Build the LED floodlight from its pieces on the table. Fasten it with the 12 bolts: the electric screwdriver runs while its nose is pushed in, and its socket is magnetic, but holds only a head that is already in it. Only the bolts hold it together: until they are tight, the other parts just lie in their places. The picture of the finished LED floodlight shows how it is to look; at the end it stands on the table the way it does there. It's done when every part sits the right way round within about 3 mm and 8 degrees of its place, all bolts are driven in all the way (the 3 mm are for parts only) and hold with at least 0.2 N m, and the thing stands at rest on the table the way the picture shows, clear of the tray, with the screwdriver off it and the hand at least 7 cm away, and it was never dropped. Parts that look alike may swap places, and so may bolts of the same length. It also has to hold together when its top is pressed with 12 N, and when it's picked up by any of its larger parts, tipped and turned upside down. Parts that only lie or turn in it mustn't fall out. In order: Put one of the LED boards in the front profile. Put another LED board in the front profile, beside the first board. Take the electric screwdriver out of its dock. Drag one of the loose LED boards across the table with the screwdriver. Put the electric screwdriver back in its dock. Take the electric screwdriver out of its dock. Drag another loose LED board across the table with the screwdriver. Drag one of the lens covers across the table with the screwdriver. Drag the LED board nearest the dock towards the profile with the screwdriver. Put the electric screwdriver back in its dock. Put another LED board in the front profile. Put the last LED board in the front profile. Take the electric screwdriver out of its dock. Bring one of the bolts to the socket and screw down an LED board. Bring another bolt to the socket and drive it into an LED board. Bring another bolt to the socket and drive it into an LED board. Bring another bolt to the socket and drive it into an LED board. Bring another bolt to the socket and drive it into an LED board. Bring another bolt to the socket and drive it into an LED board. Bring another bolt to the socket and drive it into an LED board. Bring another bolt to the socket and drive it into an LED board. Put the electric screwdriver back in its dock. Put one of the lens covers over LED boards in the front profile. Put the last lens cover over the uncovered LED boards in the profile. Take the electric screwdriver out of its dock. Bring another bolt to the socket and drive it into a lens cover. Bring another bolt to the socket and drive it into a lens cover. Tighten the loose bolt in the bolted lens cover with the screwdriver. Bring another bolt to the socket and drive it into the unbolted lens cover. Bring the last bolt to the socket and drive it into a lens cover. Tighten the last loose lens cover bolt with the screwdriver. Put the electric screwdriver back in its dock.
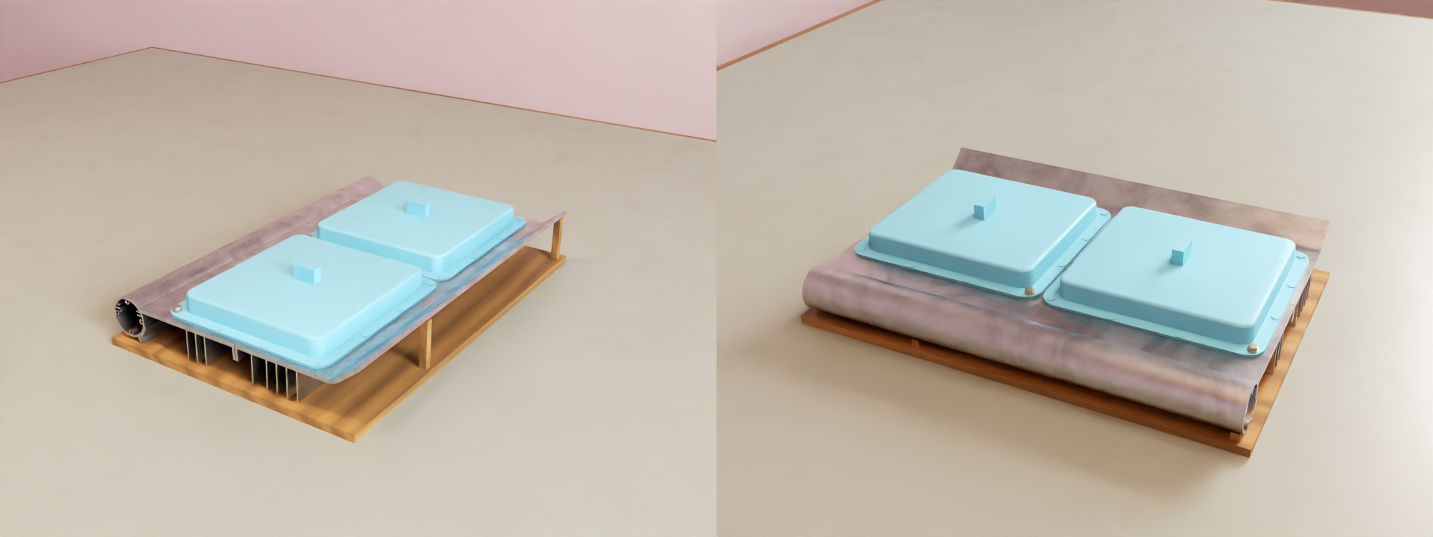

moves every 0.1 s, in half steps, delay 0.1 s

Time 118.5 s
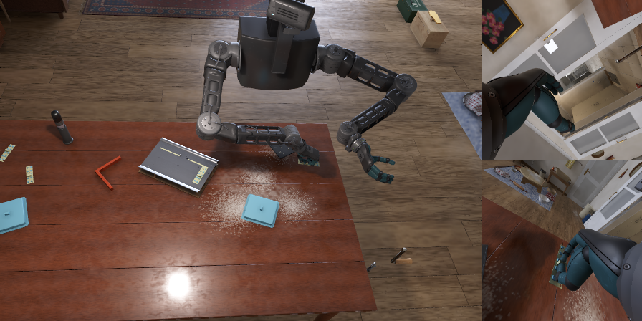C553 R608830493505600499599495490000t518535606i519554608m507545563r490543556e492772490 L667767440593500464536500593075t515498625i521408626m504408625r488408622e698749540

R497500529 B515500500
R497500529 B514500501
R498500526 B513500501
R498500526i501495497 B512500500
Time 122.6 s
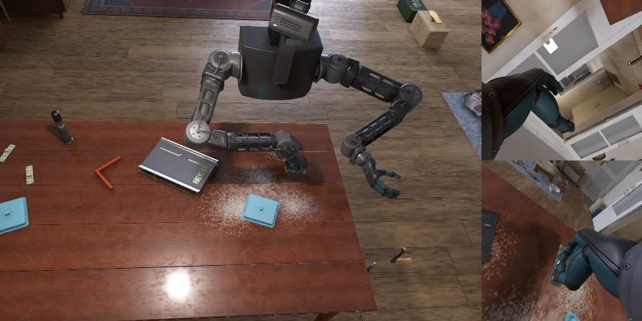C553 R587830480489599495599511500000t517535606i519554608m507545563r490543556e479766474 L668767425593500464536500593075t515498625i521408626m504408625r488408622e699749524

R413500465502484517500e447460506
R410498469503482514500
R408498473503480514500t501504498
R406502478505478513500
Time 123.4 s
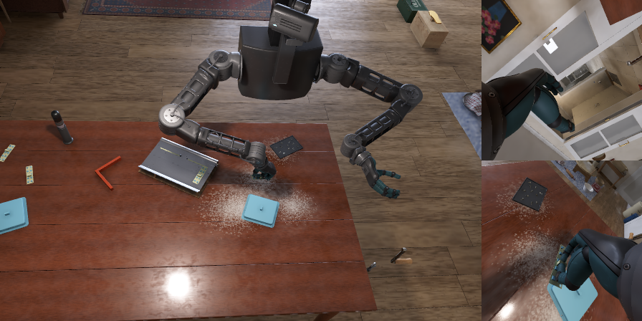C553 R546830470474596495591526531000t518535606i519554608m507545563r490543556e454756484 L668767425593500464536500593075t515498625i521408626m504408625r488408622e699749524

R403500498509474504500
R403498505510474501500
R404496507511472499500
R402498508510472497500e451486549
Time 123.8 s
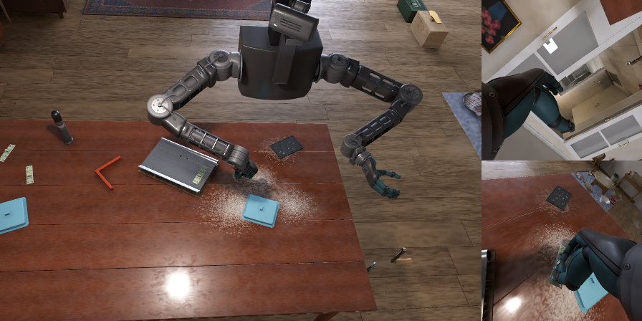C553 R525830471474597497583524551000t518535606i519554608m507545563r490543556e442754494 L668767425593500464536500593075t515498625i521408626m504408625r488408622e699749524

R401500510511472494500
R400498513510470493500
R401500515511470492500
R401500515511468487500
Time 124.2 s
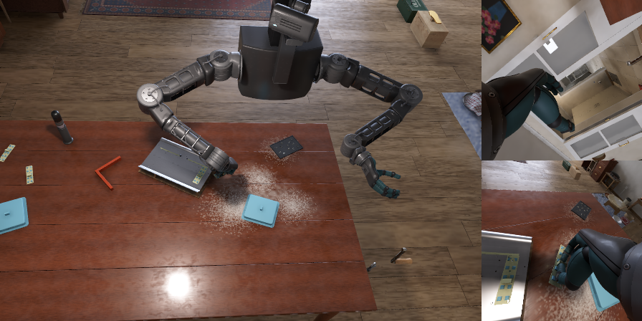C553 R504830474481598499571515569000t518535606i519554608m507545563r490543556e432751506 L668767425593500464536500593075t515498625i521408626m504408625r488408622e699749524

R402502517511468483500
R404506520510466481500
R411518521507468480500
R427542521506472481500
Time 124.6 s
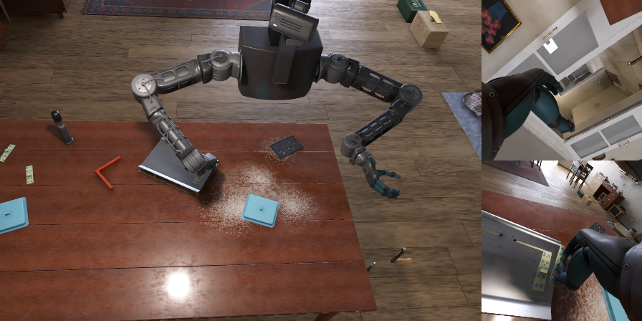C553 R484831478495600503553500585000t518535606i519554608m507545563r490543556e426750517 L668767425593500464536500593075t515498625i521408626m504408625r488408622e699749524

R449558519506480485500e498504508
R474558512502490492500
R493544504
R498524501
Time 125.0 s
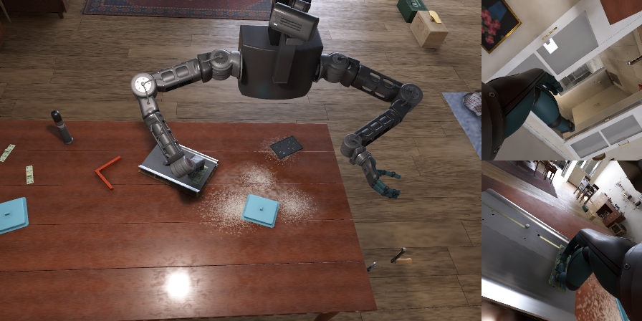C553 R477843481502600505545495589000t518535606i519554608m507545563r490543556e426752518 L668767425593500464536500593075t515498625i521408626m504408625r488408622e699749524

R500506500
hold
hold
hold
hold
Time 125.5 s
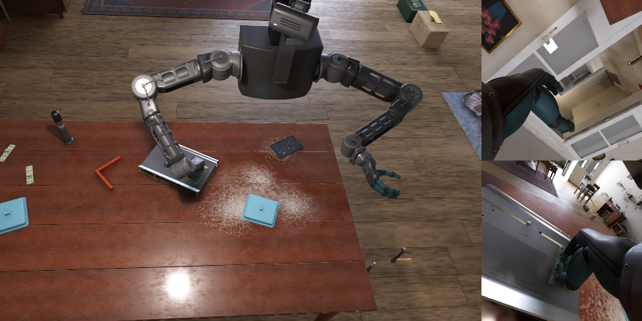C553 R477843481502600505545495589000t518535606i519554608m507545563r490543556e426752518 L668767425593500464536500593075t515498625i521408626m504408625r488408622e699749524

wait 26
R500502500
R499510503504498500500
R500516504506496499500
R500512504
R501506502
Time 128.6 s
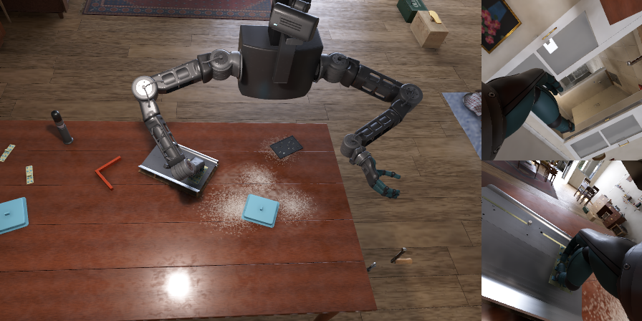C553 R477845481502600507544493590000t518535606i519554608m507545563r490543556e427753516 L668767425593500464536500593075t515498625i521408626m504408625r488408622e699749524

R501506502t500504499
hold
hold
hold
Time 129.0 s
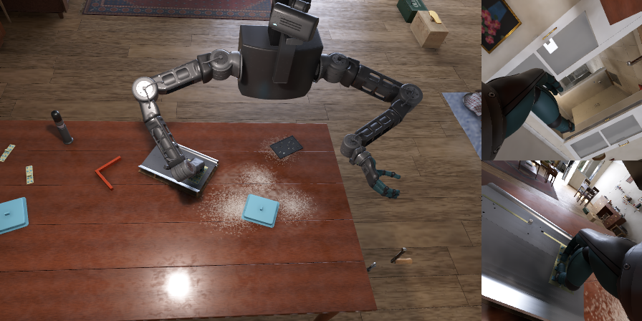C553 R477846481502600507544493590000t518535606i519554608m507545563r490543556e427754516 L668767425593500464536500593075t515498625i521408626m504408625r488408622e699749524

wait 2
R504504503
hold
R503504505
hold
R500504504
hold
R499504503
R500504500
hold
R502504499
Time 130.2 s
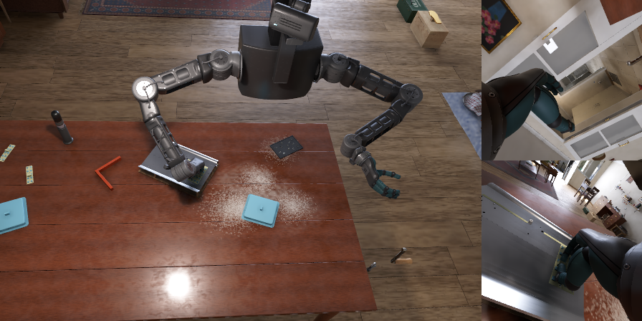C553 R477846481502600507544492590000t518535606i519554608m507545563r490543556e427754516 L668767425593500464536500593075t515498625i521408626m504408625r488408622e699749524

R503504501
hold
hold
R501504502
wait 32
Rt500502499i500498498
Rt500501500i500499500
Rt500498500i500502500
R501502502t500496500i500504500
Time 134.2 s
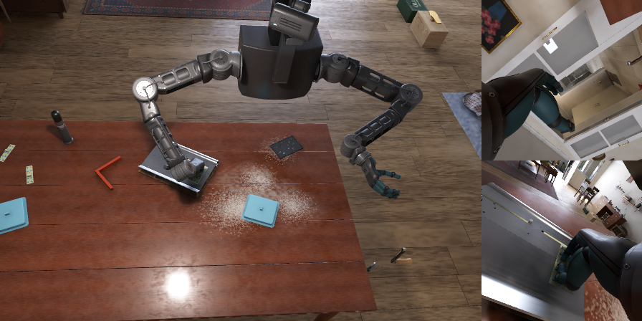C553 R477846481502600507544493590000t518535606i519555608m507545563r490543556e427754516 L668767425593500464536500593075t515498625i521408626m504408625r488408622e699749524

Rt500494501i500505500
hold
hold
Rt500497501
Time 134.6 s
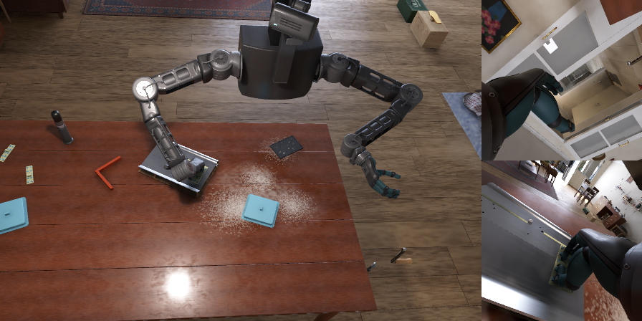C553 R477846482502600507544492590006t518531605i519559608m507545563r490543556e427754516 L668767425593500464536500593075t515498625i521408626m504408625r488408622e699749524

R502492499t500496501i499504500m500499505r500498504
R504474500m500499506r500497506
R514458501t500500501m500500506r500497507
R535456502t500503500m500500506r500499506
R548460504m500500505
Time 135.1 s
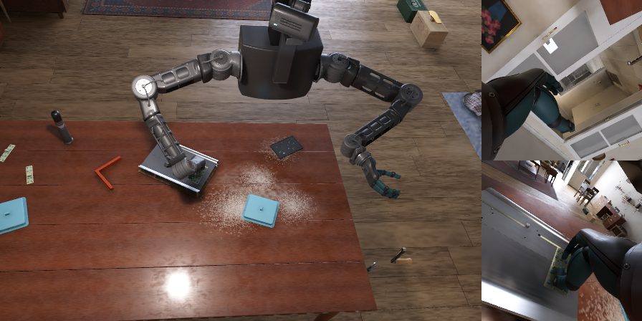C553 R479841482502600507544493590011t518528607i518563608m507544569r490540562e427752517 L668767425593500464536500593075t515498625i521408626m504408625r488408622e699749524

R549468503
R537476501r500500501
R519488501
hold
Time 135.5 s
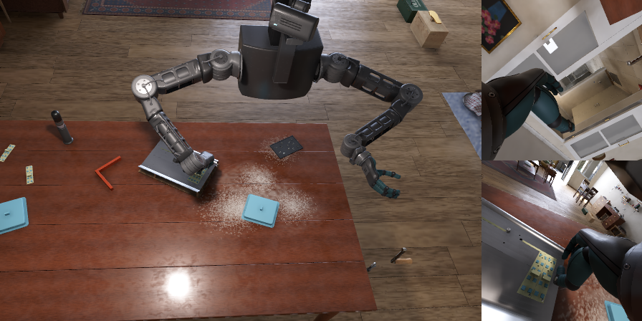C553 R488834482502600507543493590008t518531606i518563608m507544574r490540565e427752515 L668767425593500464536500593075t515498625i521408626m504408625r488408622e699749524

hold
hold
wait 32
Rt500499502i499502503m499500502
Rt500492509i499511512m499501514r500499506
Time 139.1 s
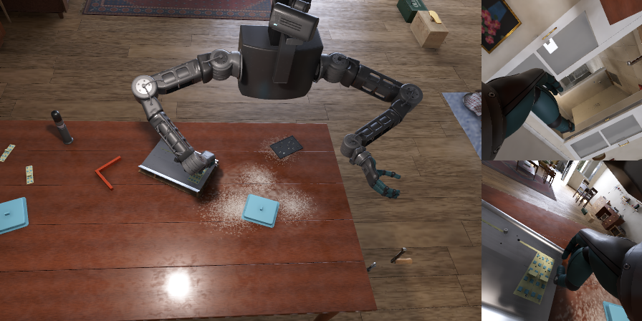C553 R489834482502600507544492590008t518531606i518563608m507544574r490540566e427752515 L668767425593500464536500593075t515498625i521408626m504408625r488408622e699749524

Rt500479517i497526517m498515536r499504530
Rt499466515i501534512m498547546r497533552
Rt500467506i504528502m498558533r497562545
Rt498480499i504510499m500544512r499559521
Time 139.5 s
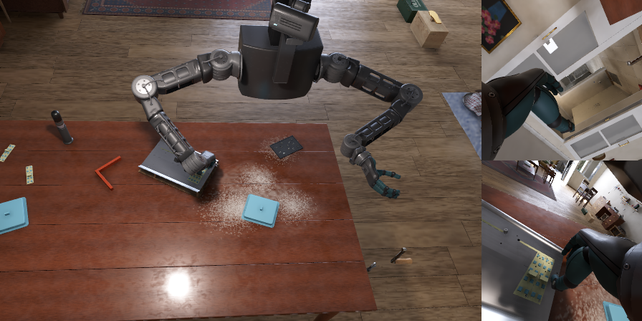C553 R489834482502600507544492590069t517502625i517598626m504574621r488557612e427752515 L668767425593500464536500593075t515498625i521408626m504408625r488408622e699749524

Rt498491498i503504499m500521501r501530502
Rr500512498
hold
Rr500504500
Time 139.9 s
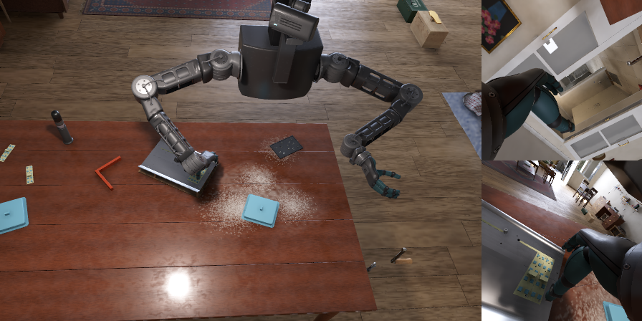C553 R489834482502600507544492590096t515488623i521605624m504606626r488604622e427752515 L668767425593500464536500593075t515498625i521408626m504408625r488408622e699749524

hold
R500494500t500505502i500499501r500496500
R499480498t500509503i500497501m500498500r500496500
R504466495t500503501i500497501m500496500
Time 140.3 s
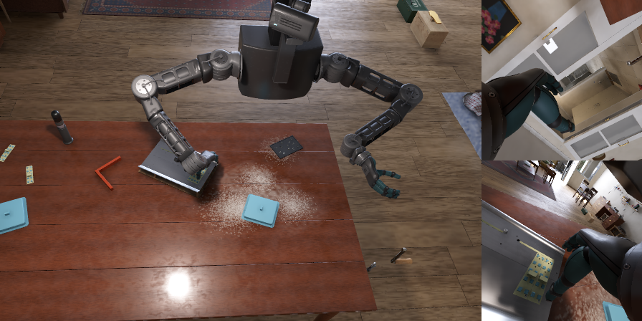C553 R489832482502600507544492590096t515492624i521604625m504606626r488603622e427751516 L668767425593500464536500593075t515498625i521408626m504408625r488408622e699749524

R520466487e505490484
R535476476
R539486475
R532496480
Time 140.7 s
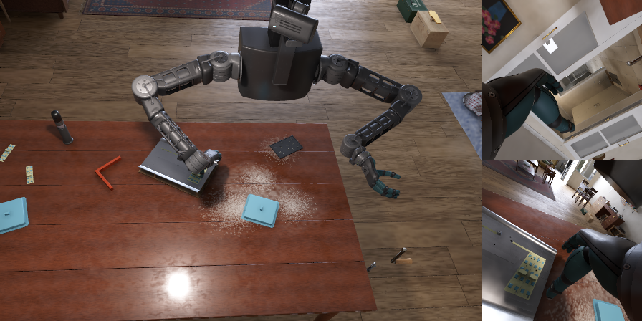C553 R494827479502600507543493590096t515492624i521602625m504603626r488603622e428750513 L668767425593500464536500593075t515498625i521408626m504408625r488408622e699750524

R517502489
hold
R500500500
hold
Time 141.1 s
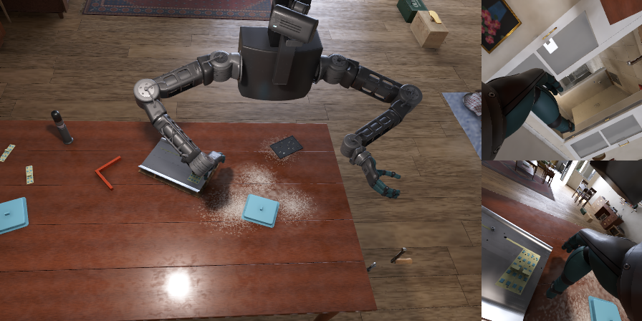C553 R497827477502600507544492590096t515492624i521602625m504603626r488603622e430751509 L668767425593500464536500593075t515498625i521408626m504408625r488408622e699750524

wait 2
B500500499
B500500491
B500500477
B500500461
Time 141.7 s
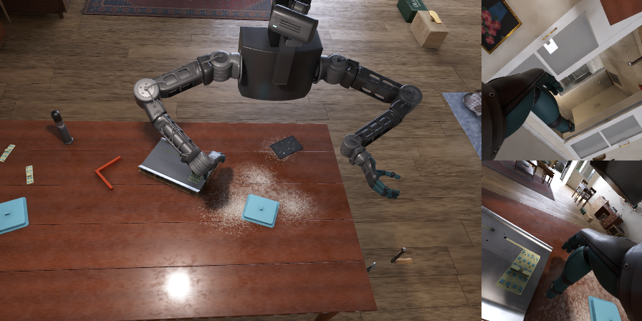C553 R496827478502600507544492589096t515492624i521602625m504603626r488603622e430751510 L667767424593500463537500593075t515498625i521408626m504408625r488408622e698750523

B501500448
B501500438
B501500432
B500501430
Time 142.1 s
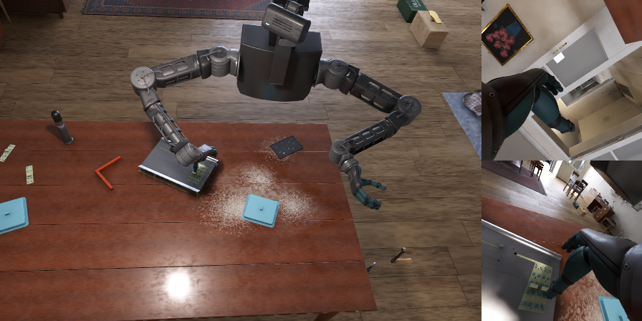C553 R483827490503600507559493580096t515492624i521602625m504603626r488603622e422751537 L642767408585500448552500585075t515498625i521408626m504408625r488408622e688750496

B500501434
B501500441
B501499452
B500500466
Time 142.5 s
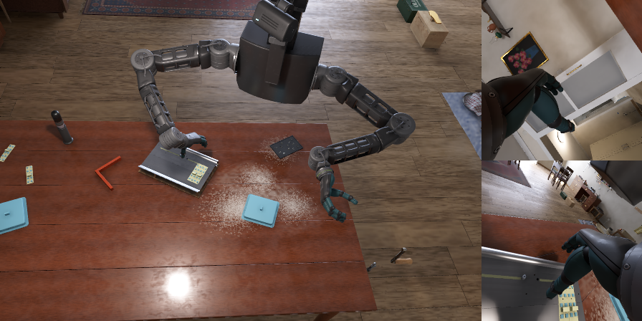C553 R471827504505600506572492569096t515492624i521602625m504603626r488603622e420751557 L615767396575500434566500575075t515498625i521408626m504408625r488408622e677750478

B500501483
hold
hold
hold
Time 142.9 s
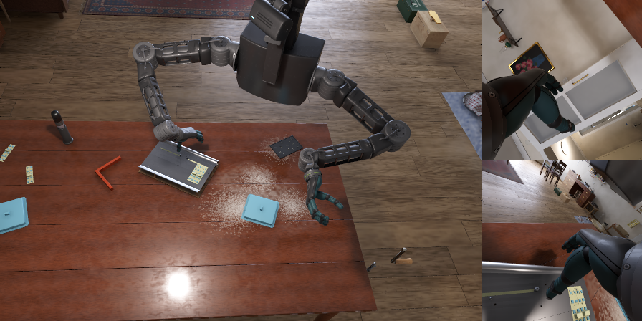C553 R468827510505600506576492564096t515492624i521602625m504603626r488603622e420751566 L604767393571500429571500571075t515498625i521408626m504408625r488408622e671750471

hold
hold
hold
hold
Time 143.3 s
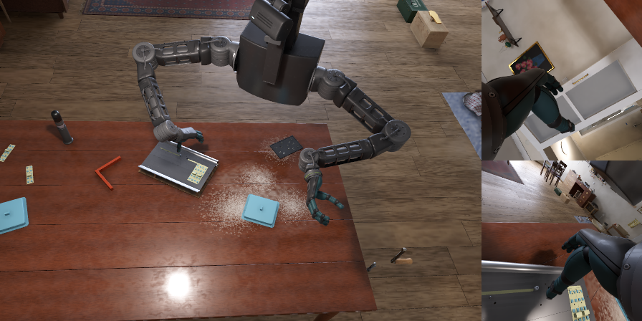C553 R468827510505600506576492564096t515492624i521602625m504603626r488603622e420751566 L604767393571500429571500571075t515498625i521408626m504408625r488408622e672750471

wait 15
R500498500
R500484500
R500466500
R500442500
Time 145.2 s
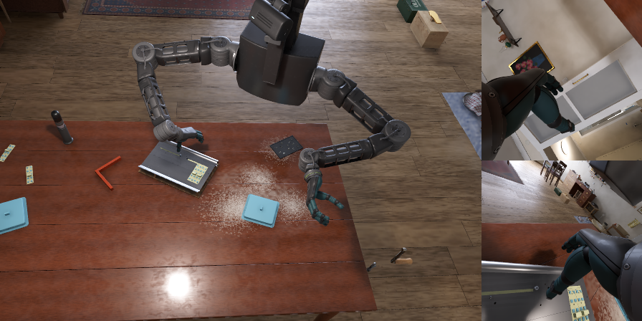C553 R468824510505600506576492564096t515492624i521602625m504603626r488603622e420750567 L604767393571500429571500571075t515498625i521408626m504408625r488408622e672750471

R503420501
R503410501
R501410502
R499424503
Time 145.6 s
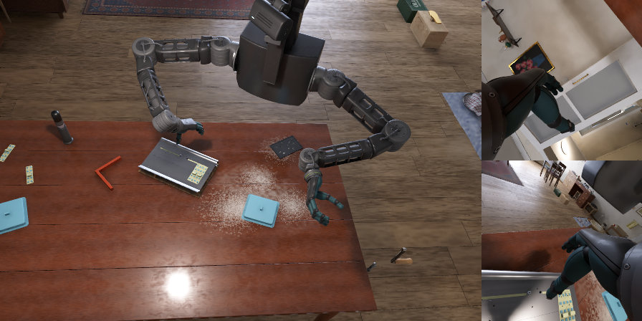C553 R468807510505600505576493564096t515492624i521602625m504603626r488603622e419746570 L604767393571500429571500571075t515498625i521408626m504408625r488408622e672750471

R499442503
R500466500
hold
hold
